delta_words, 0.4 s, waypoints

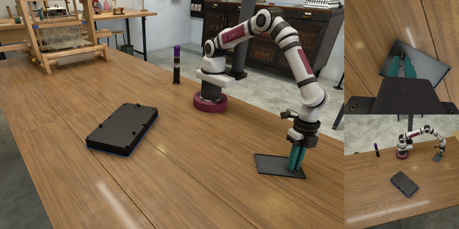R 408 518 535, 2 100 -8, -98 0 -22, 11. Camera 538, 1 52 86, 100 -1 0

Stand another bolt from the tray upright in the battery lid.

R down 4
